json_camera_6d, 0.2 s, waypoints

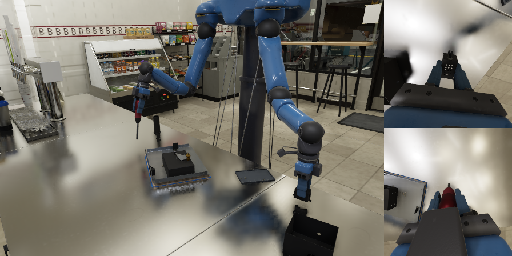R -293 -96 1392, -24 96 12, -65 -25 72, 36. L 397 224 923, 3 94 33, 66 -27 70, 31. Base. Camera 597, -3 -94 -35
{"right": {"position": [-0.293, -0.096, 1.392], "rotation": [-0.724, -0.091, -0.684, -0.647, -0.253, 0.719], "gripper": 0.036}, "left": {"position": [0.397, 0.224, 0.923], "rotation": [-0.754, -0.194, 0.628, 0.656, -0.271, 0.704], "gripper": 0.031}, "base": [0.000, 0.000, 0.000]}

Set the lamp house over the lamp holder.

{"right": {"position": [-0.293, -0.097, 1.392], "rotation": [-0.724, -0.092, -0.684, -0.647, -0.253, 0.719], "gripper": 0.000}, "left": {"position": [0.389, 0.191, 0.898], "rotation": [-0.722, -0.134, 0.678, 0.691, -0.192, 0.697], "gripper": 0.000}, "base": [0.000, 0.000, 0.000]}
